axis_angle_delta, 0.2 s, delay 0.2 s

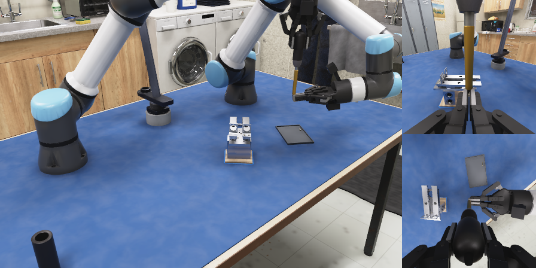R 493 189 365, -3 2 -100, 71 71 0, 35. L 508 206 186, -70 -70 -15, -71 70 0, 2. Camera 1119 -760 592, -68 59 -44, 66 75 -1

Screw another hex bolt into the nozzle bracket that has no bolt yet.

right position: 0.0 0.0 0.0; rotation: -0.79 0.59 -0.17 0.2; gripper: 0.0
left position: 0.0 0.0 0.1; rotation: -0.62 0.78 0.09 0.3; gripper: 0.0
